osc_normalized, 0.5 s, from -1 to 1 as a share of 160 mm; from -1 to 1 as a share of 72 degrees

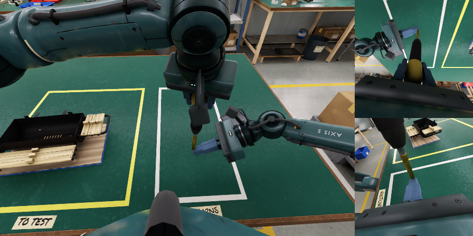R 394 -80 78, 0 87 -48, 100 0 0, 0. L 400 -71 262, 41 -15 -90, 35 94 1, 35. Base. Camera 111 -5 503, 70 -4 -71, -6 -100 0

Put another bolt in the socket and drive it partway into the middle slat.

[0.000, 0.000, 0.000, 0.000, 0.000, 0.000, 1.00, -0.007, -0.014, -0.001, 0.000, 0.000, -0.274, 1.00, 0.000, 0.000, 0.000]
